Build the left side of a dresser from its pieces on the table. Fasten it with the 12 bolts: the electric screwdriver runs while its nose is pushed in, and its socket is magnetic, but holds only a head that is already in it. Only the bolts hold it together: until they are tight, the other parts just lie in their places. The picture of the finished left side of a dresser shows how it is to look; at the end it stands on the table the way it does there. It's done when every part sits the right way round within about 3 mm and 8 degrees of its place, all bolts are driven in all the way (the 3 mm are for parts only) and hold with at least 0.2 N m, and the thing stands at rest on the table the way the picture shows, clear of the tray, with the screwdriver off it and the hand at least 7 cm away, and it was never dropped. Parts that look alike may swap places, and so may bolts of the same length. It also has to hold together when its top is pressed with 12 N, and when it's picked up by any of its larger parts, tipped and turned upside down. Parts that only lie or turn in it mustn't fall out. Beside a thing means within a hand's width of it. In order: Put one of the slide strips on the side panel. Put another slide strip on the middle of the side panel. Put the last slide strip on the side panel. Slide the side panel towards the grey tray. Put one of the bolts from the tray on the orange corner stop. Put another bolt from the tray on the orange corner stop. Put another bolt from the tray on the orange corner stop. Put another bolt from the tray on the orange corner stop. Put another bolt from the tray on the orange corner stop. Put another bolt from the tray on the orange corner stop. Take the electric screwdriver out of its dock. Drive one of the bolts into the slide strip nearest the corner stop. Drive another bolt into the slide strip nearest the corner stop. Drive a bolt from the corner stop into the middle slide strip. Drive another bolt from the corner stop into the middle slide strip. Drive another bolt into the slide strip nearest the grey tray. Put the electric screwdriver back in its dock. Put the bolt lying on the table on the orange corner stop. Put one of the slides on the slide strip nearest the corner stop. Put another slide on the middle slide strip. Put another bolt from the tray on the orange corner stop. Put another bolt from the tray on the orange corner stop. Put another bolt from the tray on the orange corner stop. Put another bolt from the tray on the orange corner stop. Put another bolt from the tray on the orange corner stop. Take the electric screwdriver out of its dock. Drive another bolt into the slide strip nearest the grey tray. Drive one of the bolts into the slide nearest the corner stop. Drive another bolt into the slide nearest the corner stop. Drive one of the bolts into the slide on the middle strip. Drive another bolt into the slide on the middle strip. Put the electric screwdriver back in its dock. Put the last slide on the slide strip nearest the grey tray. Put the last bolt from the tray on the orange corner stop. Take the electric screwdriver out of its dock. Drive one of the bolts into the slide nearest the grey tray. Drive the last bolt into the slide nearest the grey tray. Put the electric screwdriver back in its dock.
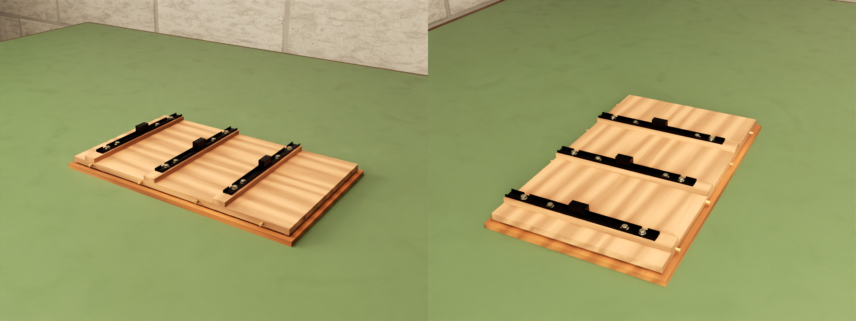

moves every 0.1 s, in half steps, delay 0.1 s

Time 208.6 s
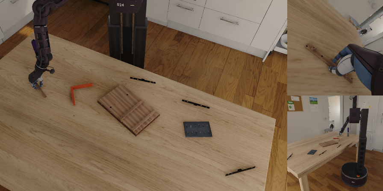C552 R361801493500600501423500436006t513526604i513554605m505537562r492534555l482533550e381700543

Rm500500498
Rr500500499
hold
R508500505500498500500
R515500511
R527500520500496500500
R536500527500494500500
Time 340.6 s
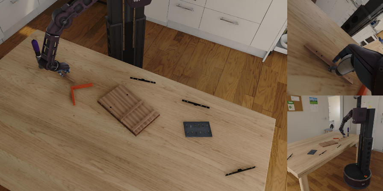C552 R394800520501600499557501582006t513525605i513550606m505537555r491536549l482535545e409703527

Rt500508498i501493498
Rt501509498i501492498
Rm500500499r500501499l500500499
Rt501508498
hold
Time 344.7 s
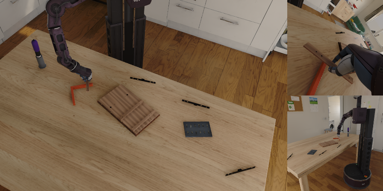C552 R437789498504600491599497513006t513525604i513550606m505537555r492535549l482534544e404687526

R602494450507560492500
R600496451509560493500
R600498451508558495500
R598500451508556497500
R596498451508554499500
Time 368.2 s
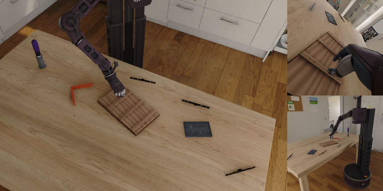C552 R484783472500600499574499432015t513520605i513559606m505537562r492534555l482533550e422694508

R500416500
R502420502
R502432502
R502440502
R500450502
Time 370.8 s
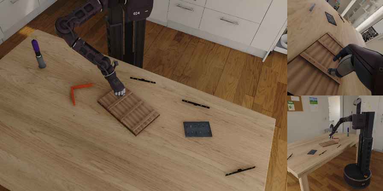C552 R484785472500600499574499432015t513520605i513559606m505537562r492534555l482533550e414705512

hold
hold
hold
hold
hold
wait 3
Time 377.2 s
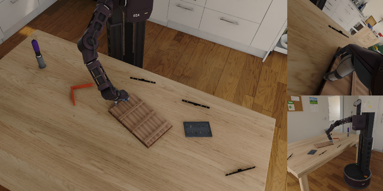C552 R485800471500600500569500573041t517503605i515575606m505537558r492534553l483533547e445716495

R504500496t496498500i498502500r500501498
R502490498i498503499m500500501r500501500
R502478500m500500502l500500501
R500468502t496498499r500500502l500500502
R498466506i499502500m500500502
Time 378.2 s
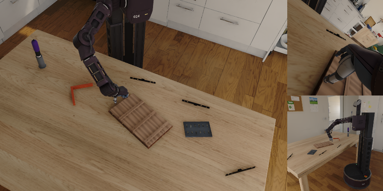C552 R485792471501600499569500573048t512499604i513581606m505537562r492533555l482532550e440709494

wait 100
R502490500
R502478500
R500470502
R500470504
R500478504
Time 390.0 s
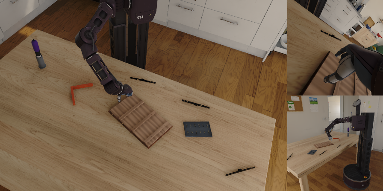C552 R492787469501600499569500573048t512498604i513581606m505537562r492534556l482532550e446706492

B532532500
B535536500
B539541500
B543544500
B545546500
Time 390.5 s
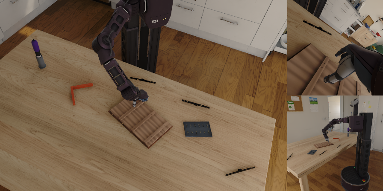C552 R515787461501600499569500573048t512498604i513581606m505537562r492534556l482532550e469706484

B547548501
B549550501
B552552500
B552553500
B553554500
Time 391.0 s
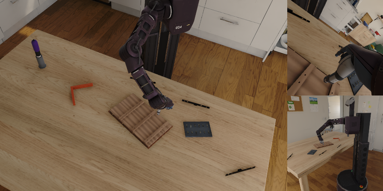C552 R549787449500600499569500573048t512498604i513581606m505537562r492534556l482532550e502706472

B553555500
B554554500
B553554500
B552553500
B551552500
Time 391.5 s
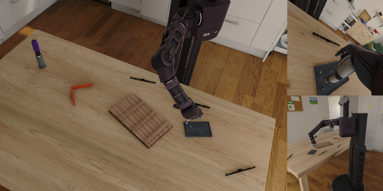C552 R586787436500600499568500573048t512498604i513581606m505537562r492534556l482532550e539706459

B548549500
B546547500
B543544500
B541542501
B537538500
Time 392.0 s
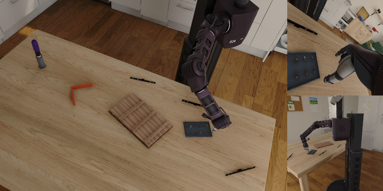C552 R619787424500600499569500573048t512498604i513581606m505537562r492534556l482532550e573706447

B534534500
B530530500
B525526500
B521521500
B517517500
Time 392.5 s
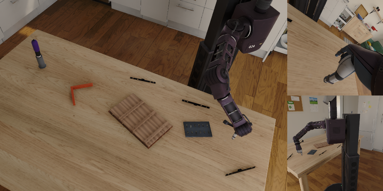C552 R642787416500600500568500573048t512498604i513581606m505537562r492534556l482532550e595706439

B511511500
B506507500
hold
hold
hold
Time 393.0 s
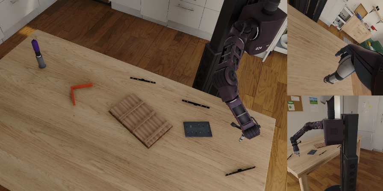C552 R649787413500600499568500573048t512498604i513581606m505537562r492534556l482532550e603706437

hold
hold
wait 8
Rt500499500i500501500
Rt500496500i500504499
Rt500493500i500507499
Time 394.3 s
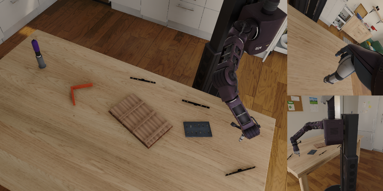C552 R649787413500600499568500573049t512498604i513581606m505537562r492534556l482532550e603706437

Rt500492499i500507498
Ri500505499
hold
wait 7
Rt500502501i500498501
R488500503502508498500t501509500i500490499
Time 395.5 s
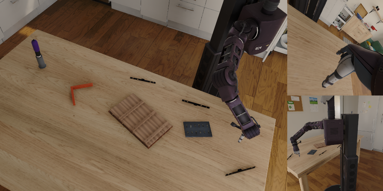C552 R649787413500600499568500573061t512489603i513589604m505537562r492534556l482532550e603706437

R469500506504520498500t500511497i500489497
R443502508506534496500t500512494i500488492
R423504510506546494500i500489487
R409504511506556494500i500489490
R401506513506560496500i501490494
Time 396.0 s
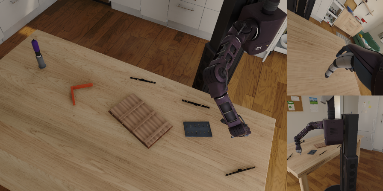C552 R638788415504600503584495554031t517510604i513570595m505537562r492534556l482532550e593706442

R399504512506562496500t499495491i501490499
R397504512504564498500t499500487i501488500
R395504512502564500500t500509490i501488500
R395506512500562502500t501511494i501492500
R401504511500560506500t501510497i501495500
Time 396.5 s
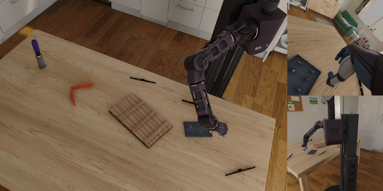C552 R613789418507600504600492504022t513511592i515554592m505537562r492534556l482532550e574705458

R405504511499558508500t501512499i500497500
R413504509497552510500i500498500
R421510510497544512500t501510500
R445522506497530510500t500501500i500498499
R472538504497516508500t500502498i501493497m500500499r500500499l500501499
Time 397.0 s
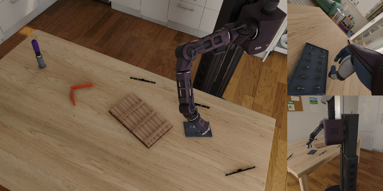C552 R591791420501600500592499461006t514525591i515551592m505537562r492534556l482532550e564702472

R492542499t501508495i503487493m500500497r500500497l500500498
R500538500t502514493i503485491l501500498
R504522500i502491495m500500497l501500498
Rt500499502i498509505m500500502r500500502l500500502
Rm500500502r500500502l500500502
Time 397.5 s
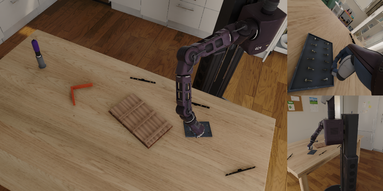C552 R589799420499600499591501457000t515532587i517541588m505537559r492533553l483533548e566704469

Rt499497503
R502498500m500500502r500500501l500500501
hold
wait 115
R502500502
R505506508
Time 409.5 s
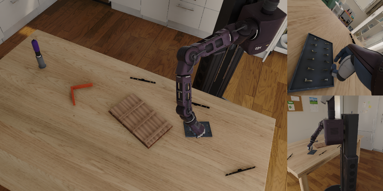C552 R589799420499600499591501458002t514529590i515550592m505537562r492533555l482533550e566704469

R509514515502498500500
R511520517
R509520513
R507518509
R504512504
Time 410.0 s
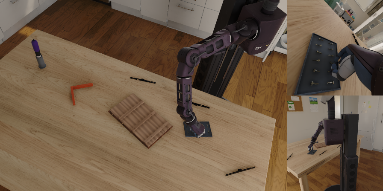C552 R591803423499600500591501458002t514529590i515550592m505537562r492533555l482533550e567705468

R502506502
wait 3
Ri500501500
hold
Rt500506500i500495500
Rt500505500i500495500
hold
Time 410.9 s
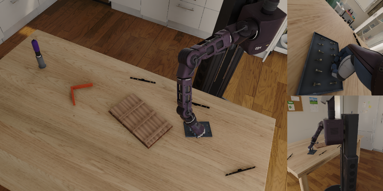C552 R591804423499600500591501458001t514530590i515549591m505537563r492533555l482533550e568706467

Rt501503500i501496500
R502500500t500501500i500498500
Rt501501499i501498499m500500499
R502502502t501503497i501496497m500500498r500500498l500500498
Rt501504497m500500497
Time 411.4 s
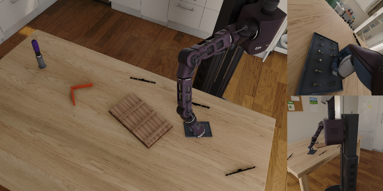C552 R591804423499600500591501458000t514534591i516545592m505537562r492533555l482533550e568706467

Rt501505498i501495498r500500497
Rt500506498i500495498m500500497l501500498
Ri501494497r500500498
Rt501503499i500497498m500500497r500500498l501500498
Rr500500498l500500498
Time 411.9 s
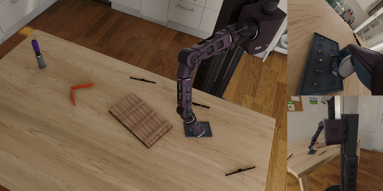C552 R591804423499600500591501458000t514534590i516545591m505537558r492533552l483533547e568706467

Ri499496498m500500498r499501498
Rl500501499e498508506
Rl500501500
R500496500r500501500
R500492500
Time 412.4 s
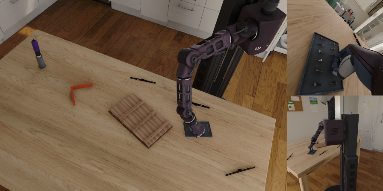C552 R591804423499600500591501458000t514534589i516544591m505537556r491534550l482533545e567707468

R502488498500500498500
R502486500l500500499
Rt501504498r500501499
Rt501505498i501495497m500501498r500501498
Rl500501499
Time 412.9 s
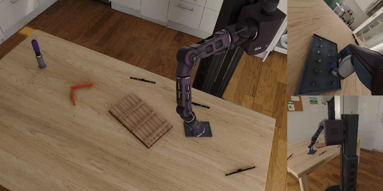C552 R591802423500600500591500458000t515534590i516544591m505537556r492535550l482534545e566706469

R502498500r500501498l500501499
Rm500500499l500501499
Rm500500499l500501499
hold
Rt500504498
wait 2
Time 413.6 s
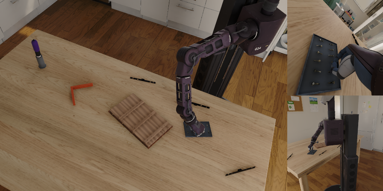C552 R591802423500600500591500458000t515534590i516544592m505538553r492536547l482535543e566705469

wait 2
R502496500
R502484500
R502470500
R504454500
R502446500
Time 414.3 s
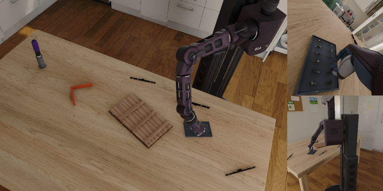C552 R591800423500600500591500458000t515534590i516544592m505538553r492536547l482535543e565704471

R502444500
R502452502
R504460502
R502470500
R502484500
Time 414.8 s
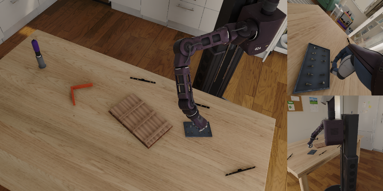C552 R591788423500600500591500458000t515534590i516544592m505538553r492536547l482535543e561699478

hold
hold
hold
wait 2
B500499499
B498495497
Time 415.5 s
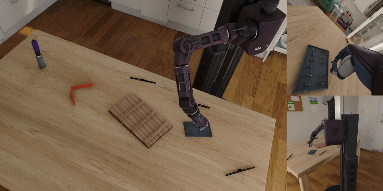C552 R591786423500600500591500458000t515534590i516544592m505538553r492536547l482535543e561699479

B496488493
B493481489
B490474484
B487468481
R500498502 B485462477
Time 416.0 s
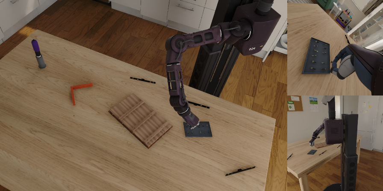C552 R577786425500600500589500455000t515534590i516544592m505538553r492536547l482535543e552699481

B483456474
B480451470
B479448468
B478444466
B477442465
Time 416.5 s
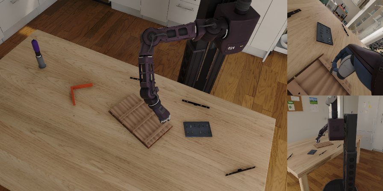C552 R539786434500600500584500446000t515534590i516544592m505538553r492536547l482535543e521699491

Rt500504498 B475440463
B475439462
B475439463
B476440464
R504498500500500502500 B476441464
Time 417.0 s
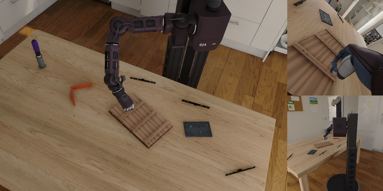C552 R497786448500600500577500436000t515534590i516544592m505538553r492536547l482535543e483699510

B478445466
R504498500 B479448469
B481452471
B483457474
B485463477
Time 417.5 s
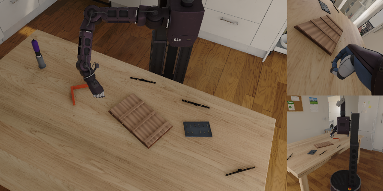C552 R453786470499600500568500427000t515534590i516544592m505538553r492536547l482535543e449698531

B488468481
B490474484
B493481489
B496489493
hold
